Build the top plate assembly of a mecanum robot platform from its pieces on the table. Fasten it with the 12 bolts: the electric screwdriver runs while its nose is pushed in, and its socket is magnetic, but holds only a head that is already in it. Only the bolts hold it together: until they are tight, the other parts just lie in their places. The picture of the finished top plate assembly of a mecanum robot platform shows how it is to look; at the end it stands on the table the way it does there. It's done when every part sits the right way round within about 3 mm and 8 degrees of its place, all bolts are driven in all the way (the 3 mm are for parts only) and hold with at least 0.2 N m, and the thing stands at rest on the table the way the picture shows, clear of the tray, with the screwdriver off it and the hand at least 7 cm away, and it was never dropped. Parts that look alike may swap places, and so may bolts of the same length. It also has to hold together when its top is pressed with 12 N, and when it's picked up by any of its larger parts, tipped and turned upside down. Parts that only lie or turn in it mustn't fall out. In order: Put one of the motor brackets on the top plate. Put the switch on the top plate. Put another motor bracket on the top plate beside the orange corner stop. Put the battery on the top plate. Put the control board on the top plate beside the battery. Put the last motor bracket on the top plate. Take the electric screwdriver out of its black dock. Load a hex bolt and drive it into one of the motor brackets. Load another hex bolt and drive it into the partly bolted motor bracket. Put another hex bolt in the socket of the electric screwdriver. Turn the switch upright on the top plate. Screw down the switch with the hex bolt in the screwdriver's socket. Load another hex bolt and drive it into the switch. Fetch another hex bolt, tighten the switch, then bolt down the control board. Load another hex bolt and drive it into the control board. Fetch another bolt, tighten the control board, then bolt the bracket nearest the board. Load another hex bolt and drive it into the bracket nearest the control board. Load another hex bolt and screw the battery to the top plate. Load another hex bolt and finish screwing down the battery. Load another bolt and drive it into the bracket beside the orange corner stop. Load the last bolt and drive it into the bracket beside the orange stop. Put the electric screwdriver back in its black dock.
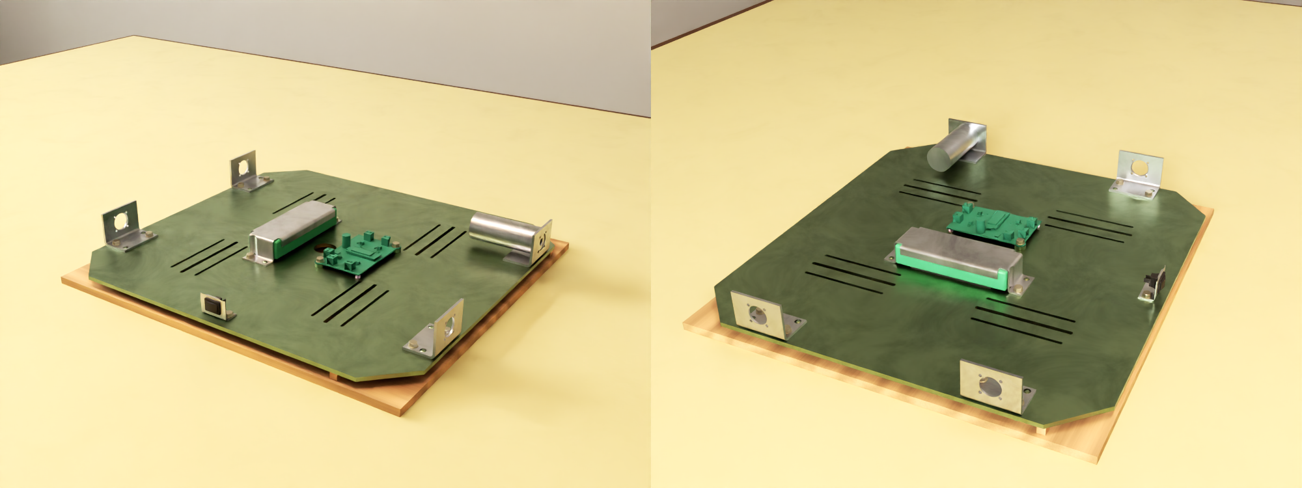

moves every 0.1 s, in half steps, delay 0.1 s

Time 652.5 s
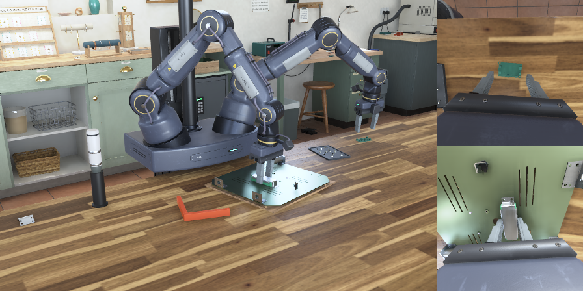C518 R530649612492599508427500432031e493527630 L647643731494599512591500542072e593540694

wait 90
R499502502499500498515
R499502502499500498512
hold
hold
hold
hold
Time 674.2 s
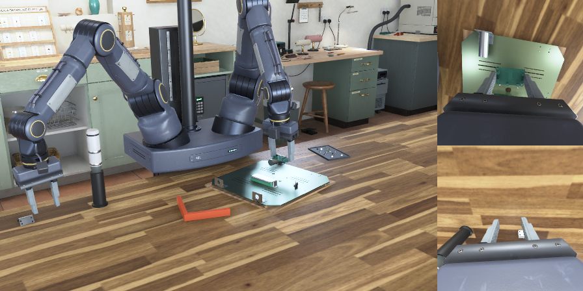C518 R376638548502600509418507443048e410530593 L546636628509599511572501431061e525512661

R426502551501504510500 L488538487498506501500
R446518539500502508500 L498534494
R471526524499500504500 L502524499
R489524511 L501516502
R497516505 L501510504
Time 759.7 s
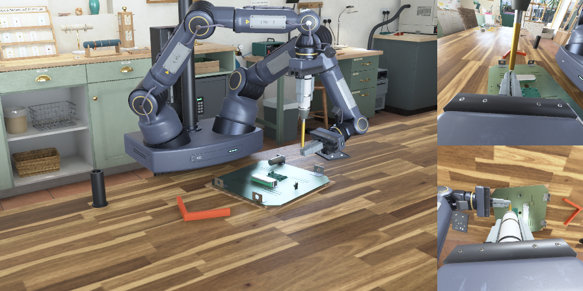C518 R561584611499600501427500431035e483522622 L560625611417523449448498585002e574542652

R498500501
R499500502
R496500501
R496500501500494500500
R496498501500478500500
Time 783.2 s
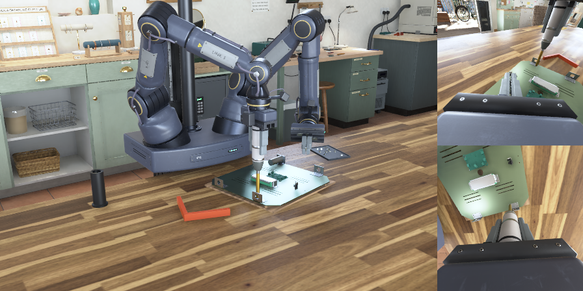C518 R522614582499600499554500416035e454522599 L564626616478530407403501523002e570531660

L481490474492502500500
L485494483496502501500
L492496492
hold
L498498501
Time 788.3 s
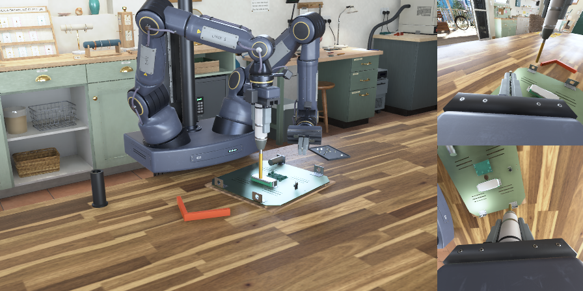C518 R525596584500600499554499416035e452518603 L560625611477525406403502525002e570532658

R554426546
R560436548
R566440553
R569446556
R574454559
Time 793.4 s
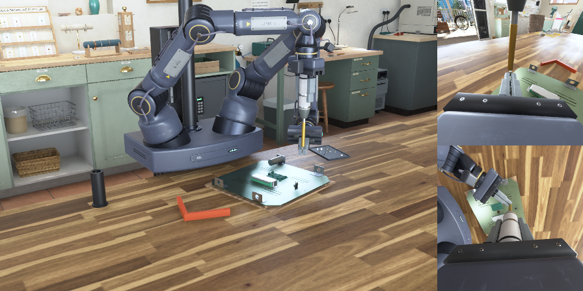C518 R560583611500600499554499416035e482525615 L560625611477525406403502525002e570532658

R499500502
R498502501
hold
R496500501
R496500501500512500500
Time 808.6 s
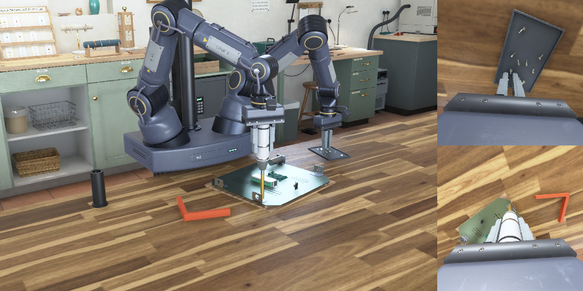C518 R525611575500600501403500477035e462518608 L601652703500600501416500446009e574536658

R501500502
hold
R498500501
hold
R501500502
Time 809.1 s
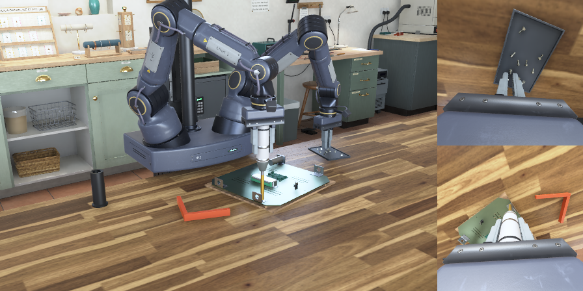C518 R525612575500600501403500477035e463518607 L601652703500600501416501446009e574536657

hold
R501498502
R499500502 L500512500498500501491
hold
hold
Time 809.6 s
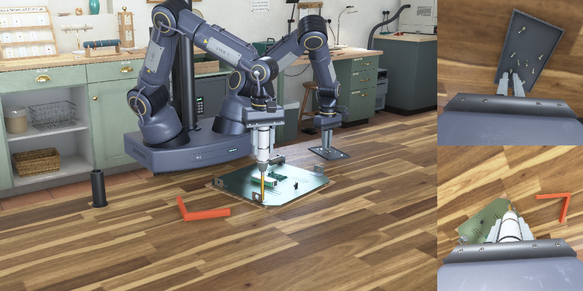C518 R525612575500600501403500477035e463518607 L602652703500600501416501446009e574536658

hold
hold
hold
hold
hold
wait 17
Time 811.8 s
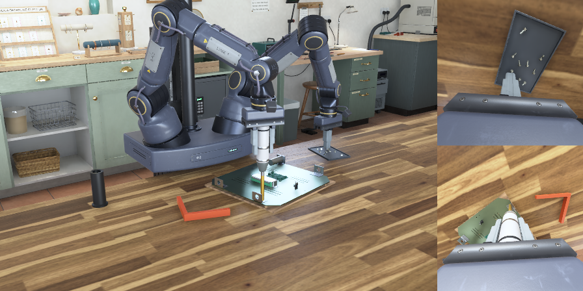C518 R525612575500600500403500477035e463518607 L602652703501600501416501446000e574536658

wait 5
L494510500498502501514
L494510500498502501510
hold
hold
hold
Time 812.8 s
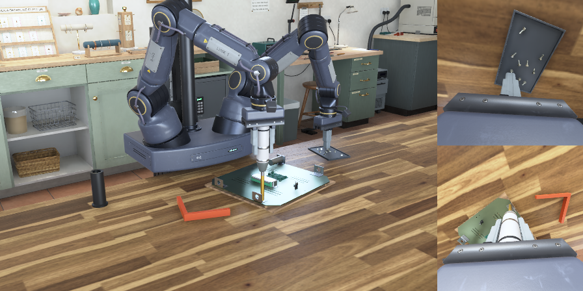C518 R525612575500600500403500477035e463518607 L602652703501600500416501446003e574536658

hold
L498510501501500502500
L498504501
R501498502 L498494501
R501498504 L502478493498506501500
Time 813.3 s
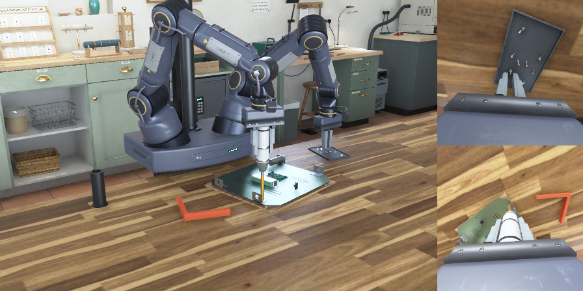C518 R525612575500600500403500477035e463518607 L602652703500600501416501446010e574536657

L509460479498516501500
L518456460500526500500e458484476
R498498501 L529466445500530500500
R498500501 L531484438500532500500
L528502441500530500500
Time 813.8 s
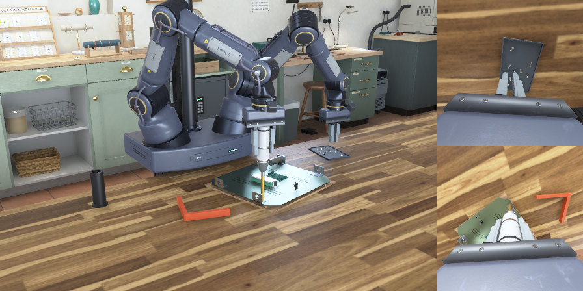C518 R526612576499600500403500477035e463518608 L607643693500600500406500465010e565532654

L519518456500524500500
L510532477500516500500
L504534491498508499500
L501524498
L498512501
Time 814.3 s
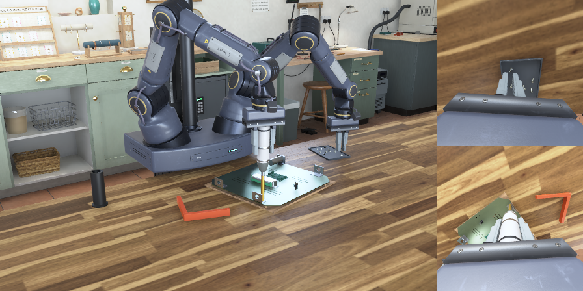C518 R526612576499600500403499477035e463518608 L611650685500600500402500481010e566536651

hold
hold
hold
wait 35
L498500501e499510490
L498506501
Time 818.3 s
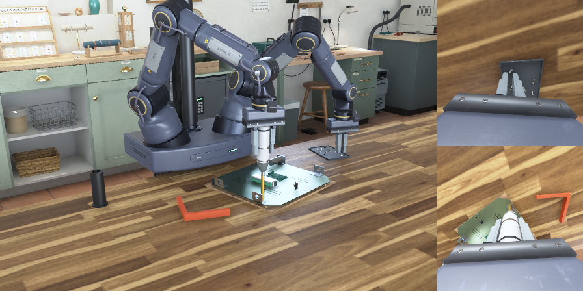C518 R526612576499600500403499477035e463518608 L611651685500600500402500481010e567536651

R498502501 L498510501
R498504501 L499510502
R498506501 L499508502
R498508501
R498508501 L498502501
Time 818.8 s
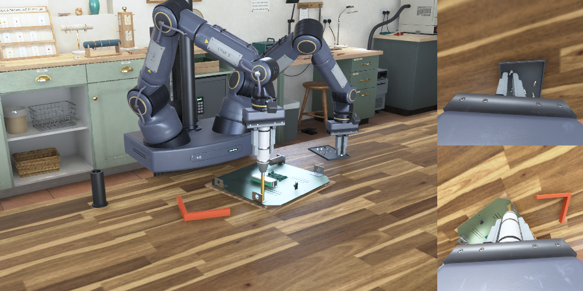C518 R526613576499600500403499477035e463519607 L611653685500600500402500481010e569539650

R496508501
hold
hold
R498506501
hold
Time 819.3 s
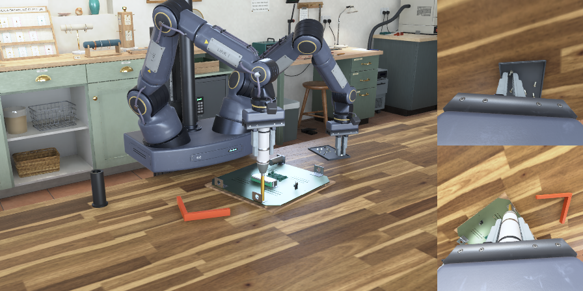C518 R526613576500600500403500477035e463519607 L611653685500600500402500481010e569539650

hold
hold
hold
hold
hold
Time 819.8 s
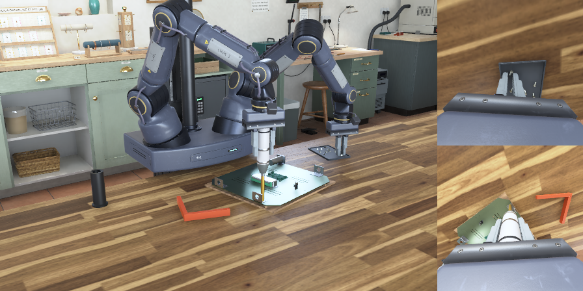C518 R526613576499600500403500477035e463519607 L611653685500600500402500481010e569539650

R497506503
hold
R499506502
hold
R498506501500500500500
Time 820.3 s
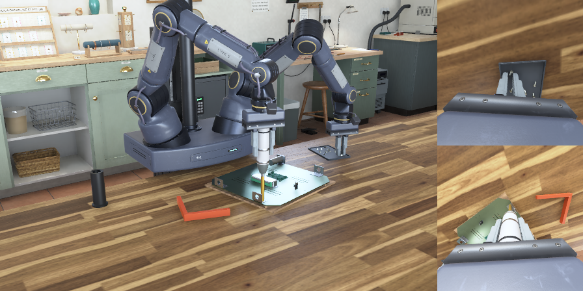C518 R526614576500600500403500477035e463519607 L611653685500600500402500481010e569539650

hold
hold
hold
hold
R496506501
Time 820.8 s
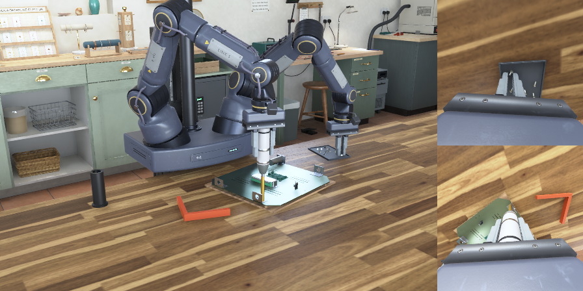C518 R526614576499600500403499477035e464519607 L611653685500600500402500481010e569539650

hold
hold
hold
R498506501
hold
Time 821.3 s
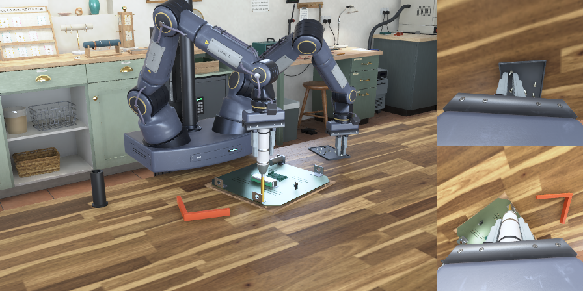C518 R526614576500600500403500477035e463519607 L611653685500600500402500481010e569539650

L498500501500500500490
hold
hold
hold
hold
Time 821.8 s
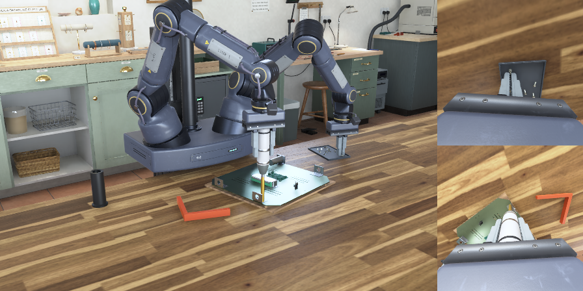C518 R526614576499600500403499476035e464519607 L611653685500600500402500481002e569539650

hold
hold
hold
hold
hold
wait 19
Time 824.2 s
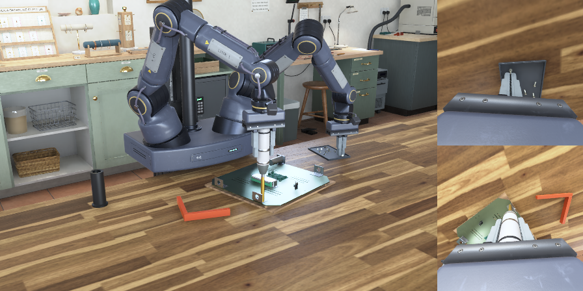C518 R526614576499600500403499477035e464519607 L611653685500600500402500481002e569539650

hold
hold
hold
hold
hold
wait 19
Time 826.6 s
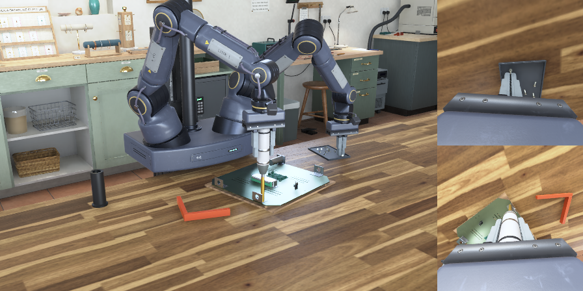C518 R526614576499600500403499477035e464519607 L611653685500600500402500481002e569539650

L498498501
L498486501
L498472499
L493458489490504501500
L488448478480506501500
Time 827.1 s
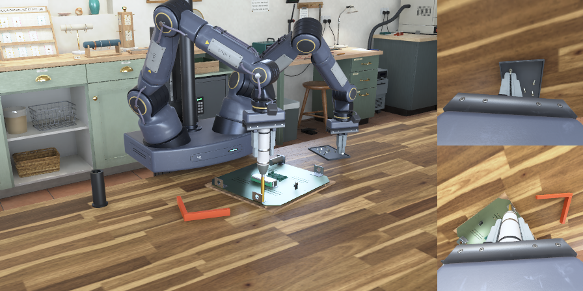C518 R526614576499600500403499477035e464519607 L611651685500600500402500481002e567537650

L476452465471508501500
L467462453467510500500
L462470444467510500500
L459474438465510501500
L456478435465508501500e491472546
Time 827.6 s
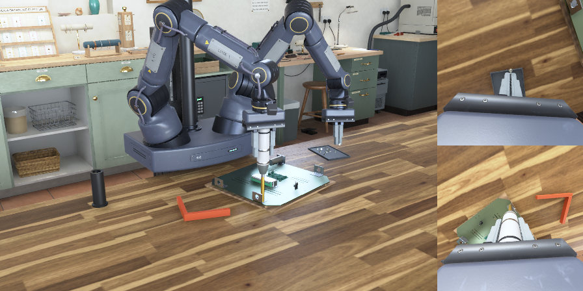C518 R526614576499600500403499477035e464519607 L604639674499597474401496489002e562522663

R498504501 L456480435465508501500
R498494501 L455482431465510501500
R496482501 L453486434465510501500
R496466501 L449488433465510501500e514502515
R499444502 L449486431465510501500
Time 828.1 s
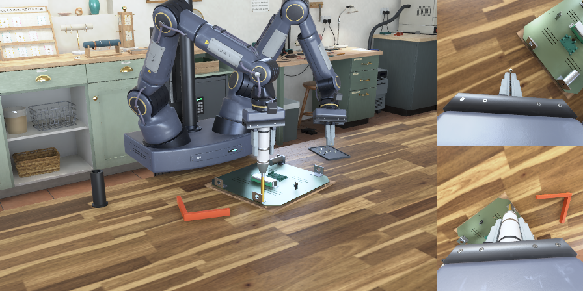C518 R526613576500600500403500477035e463519608 L593635655494583444400493500002e562517675

R509424512 L446486429463510501500
R518414522 L449486433463510501500
R532412535 L452486434465510501500
R541422547 L452486436465508501500e525532469
R549430553 L450486435465508501500
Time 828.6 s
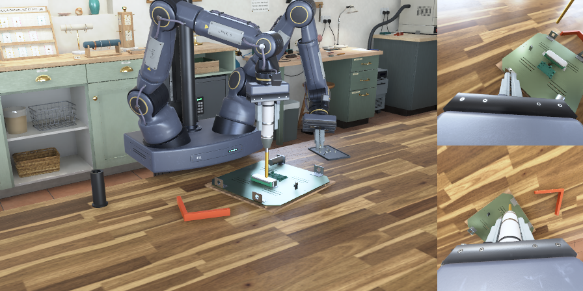C518 R530593580500600500403500477035e461515613 L579631636487560421401494512002e567520674

R552436557 L448486435465510501500
R558440563 L451484439467510500500
R561444567 L454482444469508500500
R564454568 L460484451473508501500
R563468566 L468486459480506501500
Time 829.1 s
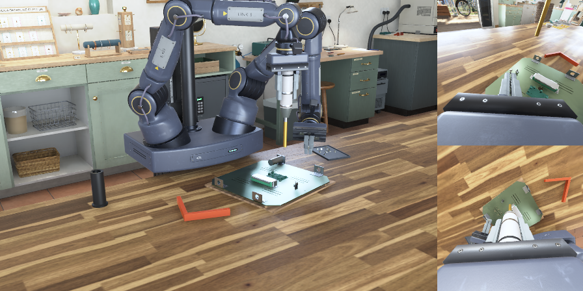C518 R546576596499600500403499477035e471515620 L566627618479533408402499521002e573530664

R557494559 L475490469
R549516553 L482494480496500499500e489504482
R530534534 L489496490
R509540512
R499530502
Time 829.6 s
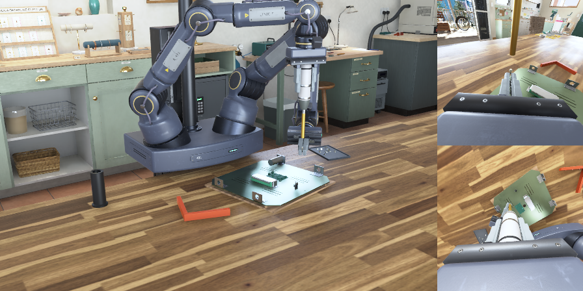C518 R561577611499600500403499477035e483521626 L560625611477523405403501524002e572533660

R496516501
R496506501 L499498502
hold
hold
hold
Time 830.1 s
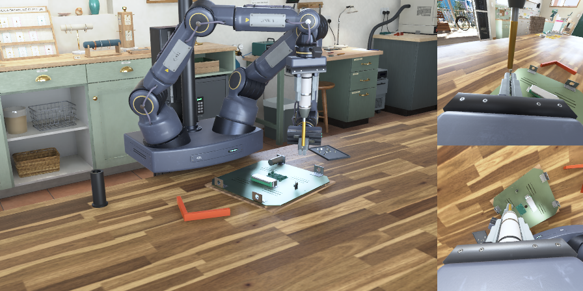C518 R561582611499600500403499477035e483521625 L560625611477523406403500524002e572533660

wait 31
R497496503
R495496505
R495498503
R496500501
R496500501
R496500501
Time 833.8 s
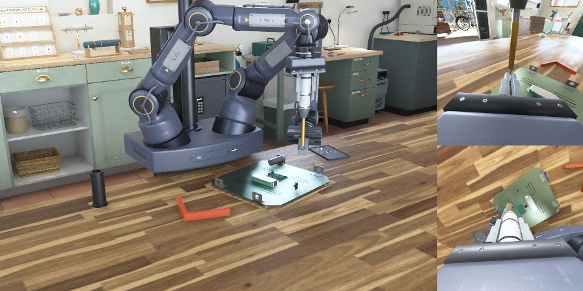C518 R561583611499600500403499477035e483521626 L560625611477523406403500524002e572533660

R496500501
R496500501500498500500
R496500499500486500500
R496500499500470500500
R496500499500464500500
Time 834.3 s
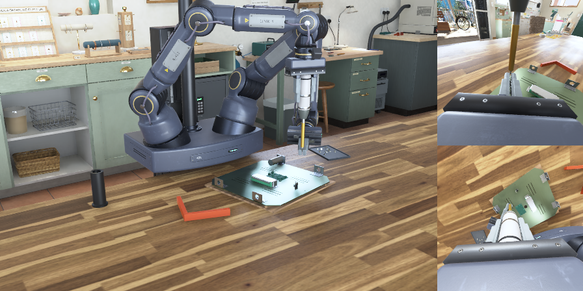C518 R560584612499600500404499472035e483521625 L560625611477524406403500524002e572533660

R496498501500462500500
R498498501500462500500
R499496502500462500500
R496496501500462500500
R496496501502462499500 L496498501
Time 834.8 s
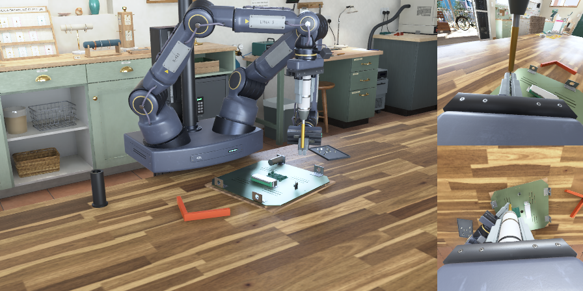C518 R560584611499600500420499440035e483521623 L560625611477524406403500524001e572533660

R496496501502462499500
R496496501500462500500
R496496501500462500500
R496496501502464499500
R496496501502464499500
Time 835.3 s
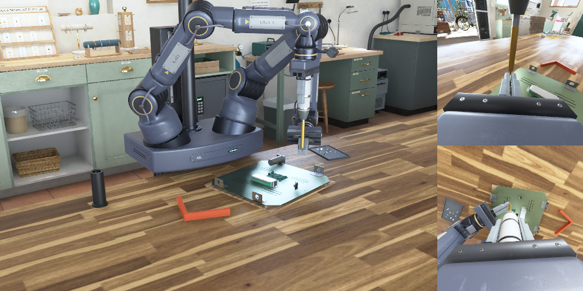C518 R560584611499600500447499415035e482522621 L560625611477523406403500524002e572533660

R496496501500462500500
R499496502500462500500
R499496502500462500500
R498496501502462499500
R496496501502462499500
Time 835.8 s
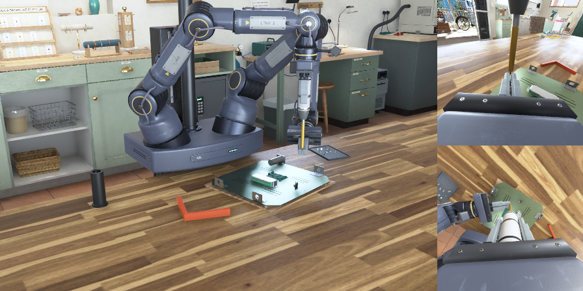C518 R560584611499600500480499402035e482523619 L560625611477523406403500524002e572533660

R498498501500462500500
R499498502500462500500
R498496501502464499500
R496496501502462499500
R496496501499462498500
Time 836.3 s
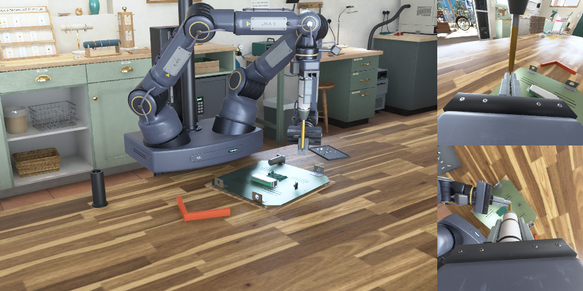C518 R560584611499600500517500401035e482524617 L560625611477524406403500524002e572533660

R497496503499462498500
R498496501502462499500e502510485
R498496501500464500500
R498498501499478498500
hold
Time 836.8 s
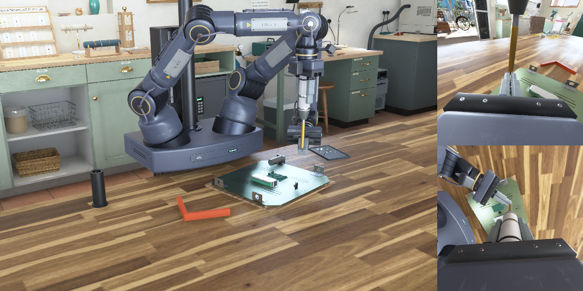C518 R560584611499600500551500414035e482525615 L560625611477524406403500524002e572533660

hold
R498496501500500500500
hold
hold
hold
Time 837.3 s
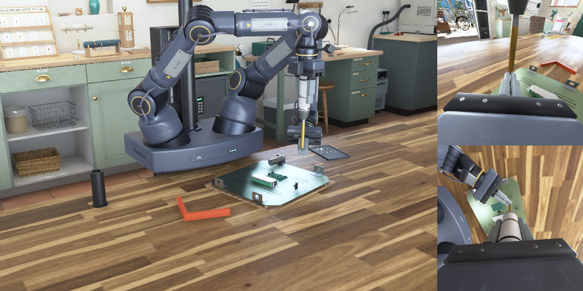C518 R560584611499600500553500415035e482525614 L560625611477524406403500524002e572533660

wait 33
L498500501500502500514
L498500501500502500508
L498498501500500500500
hold
hold
hold
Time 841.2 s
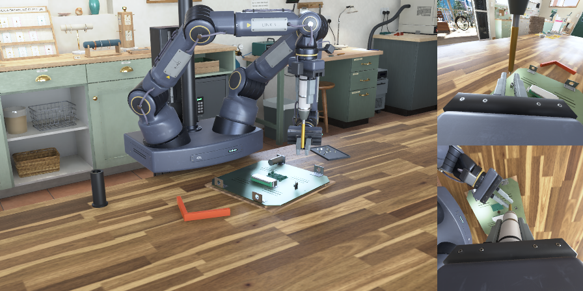C518 R560584611499600500553500415035e482525614 L560625611477523406403500524011e572533660

R496494501 L497500505
R496490501 L502500514
R496480501 L500498523498504501515
R496468499 L484496525496514499500
R492460492 L464494520493524496500
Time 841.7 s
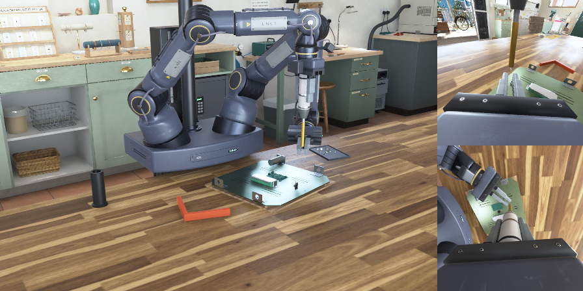C518 R560582611499600500553500415035e482525615 L561625614475523406403500525009e574534661

R489462474 L451490509490530494500
R486470454 L444484500491534496500
R482488441 L442484499491536496500
R483502434 L442484501488536495500
R483510434 L445484504488536495500e485500481
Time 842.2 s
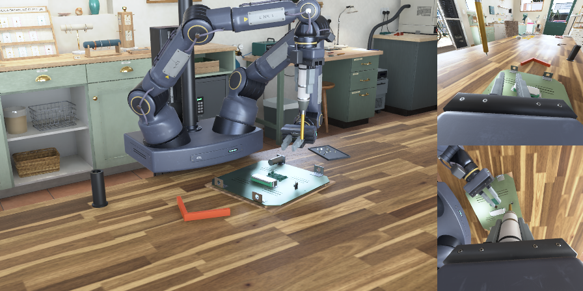C518 R558575602499600500553500415035e481525613 L548622616450517415414507551024e573534659

R483516436 L446486506491534496500
R484518438 L445490510490534494500
R484520438 L446492514488536495500
R482520441 L451492517488536495500
R482524441 L451490519488536495500
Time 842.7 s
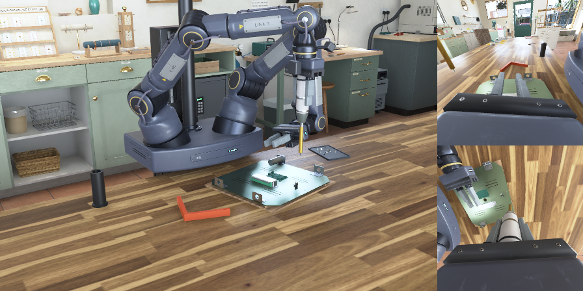C518 R554580584499600500553501415035e479529606 L534619618426512434436517575024e570534655

R482524441 L456490520488536495500
R482522441 L460494521490534494500e481502482
R484520438 L463496524490536494500
R486520438 L465498526488536495500
R486520440 L468498527488534495500
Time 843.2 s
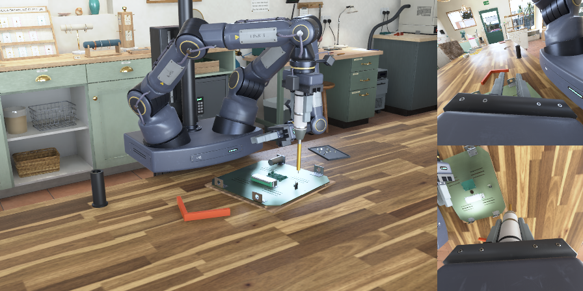C518 R549587567499600500553501415035e479534599 L522618624408511462466528590024e565534651

R486518446 L472500526488534495500
R485512452 L474500528488536495500
R490508461 L478502527490534494500e475500484
R490506470 L481502528488534493500
R490504478 L485502529488536493500
